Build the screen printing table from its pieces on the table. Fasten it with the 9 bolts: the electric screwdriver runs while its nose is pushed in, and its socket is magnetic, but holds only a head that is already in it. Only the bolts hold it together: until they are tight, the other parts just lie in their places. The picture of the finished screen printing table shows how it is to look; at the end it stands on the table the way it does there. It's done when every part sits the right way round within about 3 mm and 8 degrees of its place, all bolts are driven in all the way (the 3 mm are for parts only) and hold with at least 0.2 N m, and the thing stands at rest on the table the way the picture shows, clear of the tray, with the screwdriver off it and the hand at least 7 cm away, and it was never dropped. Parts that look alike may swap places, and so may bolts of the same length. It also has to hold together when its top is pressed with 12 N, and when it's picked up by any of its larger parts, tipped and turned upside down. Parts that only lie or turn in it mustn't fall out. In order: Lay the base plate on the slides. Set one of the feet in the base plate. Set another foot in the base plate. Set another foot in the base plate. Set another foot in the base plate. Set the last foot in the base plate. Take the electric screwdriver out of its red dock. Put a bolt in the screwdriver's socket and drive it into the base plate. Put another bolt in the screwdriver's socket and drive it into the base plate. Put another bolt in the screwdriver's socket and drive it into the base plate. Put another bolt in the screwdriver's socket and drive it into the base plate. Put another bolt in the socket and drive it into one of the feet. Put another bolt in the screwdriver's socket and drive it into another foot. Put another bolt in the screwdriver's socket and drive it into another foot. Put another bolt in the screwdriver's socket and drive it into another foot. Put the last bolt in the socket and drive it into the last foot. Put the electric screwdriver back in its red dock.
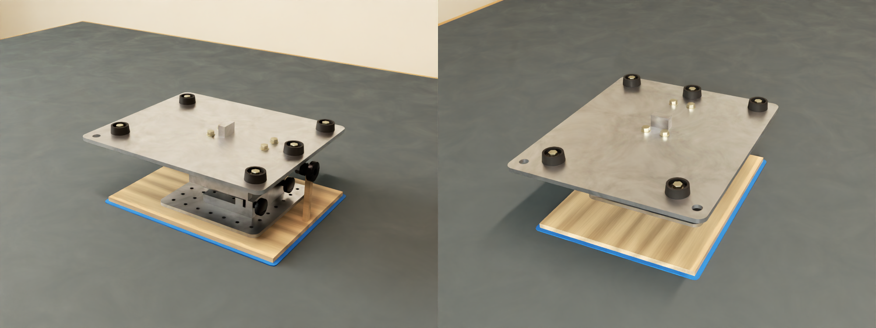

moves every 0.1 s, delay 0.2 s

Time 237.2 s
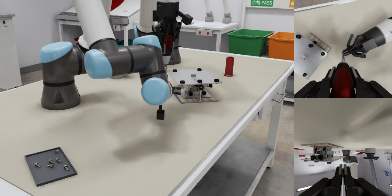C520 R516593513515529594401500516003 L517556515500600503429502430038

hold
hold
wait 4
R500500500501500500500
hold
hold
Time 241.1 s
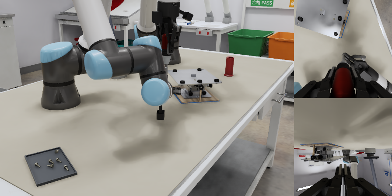C520 R516593513515528595401500516003 L517556515499600502547502412038

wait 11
L500498501
L500496501
L500493500
L500491500
L500491500
L500491500
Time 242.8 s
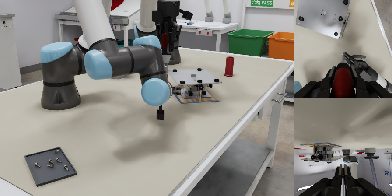C520 R516593513515528595401500516003 L517554515499600502547502412038

R500501500 L500493500
L500495500
hold
hold
hold
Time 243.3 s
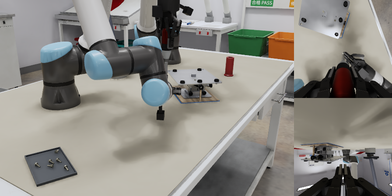C520 R516593513515528595401500516003 L517552515499600502547502412038

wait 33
L500500500
L500502500
L500505500
L499506500
L499507500
L500506500
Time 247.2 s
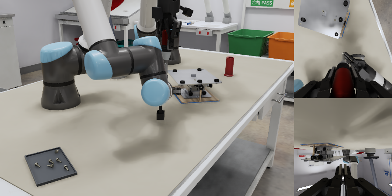C520 R516593513515528595401500516003 L517554515499600502547502412038

R500499500 L500505500
L500503500
hold
hold
L501500500
